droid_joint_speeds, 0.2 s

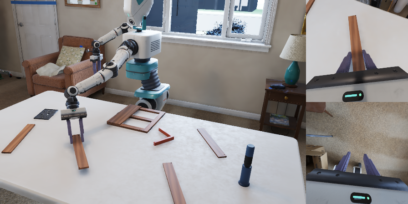R joints 104 11 -124 75 -67 64 55, 524 -72 69, 0 0 -100, -1 -100 0, 53. L joints 133 110 -132 31 -134 63 75, -55 937 49, -43 44 -79, 71 71 0, 44. Torso joints 326. Base. Camera -894 1908 767, 37 -85 -37, -91 -41 3

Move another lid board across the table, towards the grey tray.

[0.00, 0.00, 0.00, 0.00, 0.00, 0.00, 0.00, 0.59, -0.31, 0.02, 0.32, 0.17, 0.00, 0.12, 0.01, 0.76, 0.000, 0.000, 0.000, 0.00]
